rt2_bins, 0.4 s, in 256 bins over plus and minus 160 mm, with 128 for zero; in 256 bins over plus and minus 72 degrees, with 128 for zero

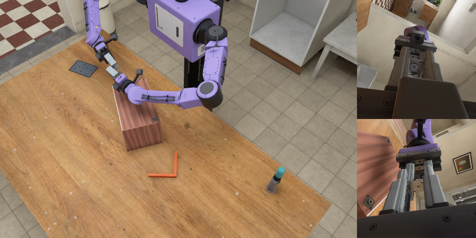R 426 -61 1059, 14 99 -3, 26 0 97, 23. L 458 -47 1051, -2 -100 -4, 27 -4 96, 23. Base. Camera 929 951 2122, -39 -44 -81, -74 67 0

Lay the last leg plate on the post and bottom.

0 127 126 128 128 128 128 160 128 128 128 128 128 128 201 128 128 128
